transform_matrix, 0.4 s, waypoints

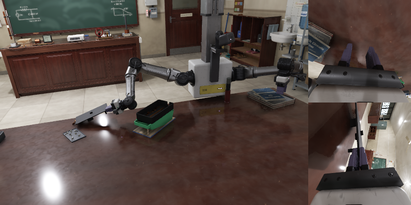R 230 -805 93, -27 -92 -28, 4 -30 95, 5. L 471 300 201, 1 1 -100, 64 -77 0, 39. Base. Camera 1730 -631 779, -91 9 -41, 13 99 -6
right matrix: 0.961 0.040 -0.274 0.230 -0.250 -0.305 -0.919 -0.805 -0.121 0.952 -0.283 0.093; gripper: 0.005
left matrix: 0.767 0.642 0.014 0.471 0.642 -0.767 0.010 0.300 0.017 0.001 -1.000 0.201; gripper: 0.039
base: 0.000 0.000 0.000

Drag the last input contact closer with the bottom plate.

right matrix: 0.957 0.065 -0.284 0.223 -0.229 -0.435 -0.871 -0.748 -0.180 0.898 -0.401 0.124; gripper: 0.000
left matrix: 0.767 0.642 0.013 0.471 0.642 -0.767 0.010 0.300 0.017 0.001 -1.000 0.201
